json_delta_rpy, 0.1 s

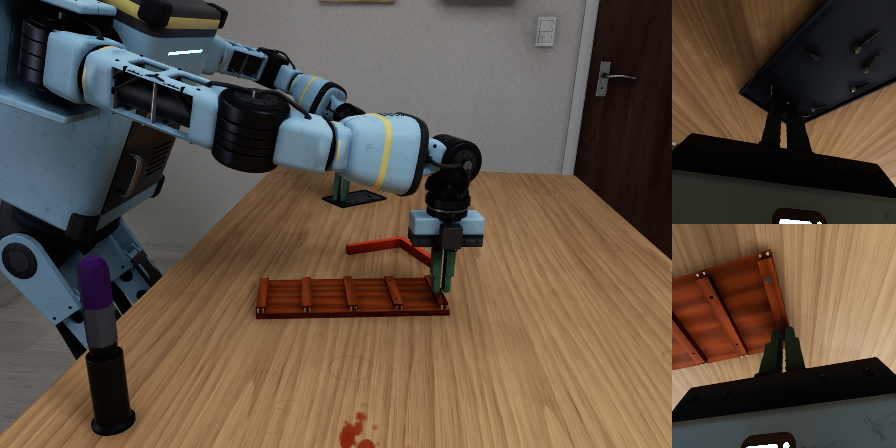R 652 -214 39, 0 0 -100, 98 17 0, 6. L 420 349 18, -8 -33 -94, 97 -26 1, 9. Base. Camera 581 -1079 431, -11 94 -32, 99 12 1

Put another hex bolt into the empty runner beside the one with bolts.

{"right": {"grip": 0.00}, "left": {"position": {"x": 0.0, "y": 0.2, "z": -0.4}, "grip": 0.00}}
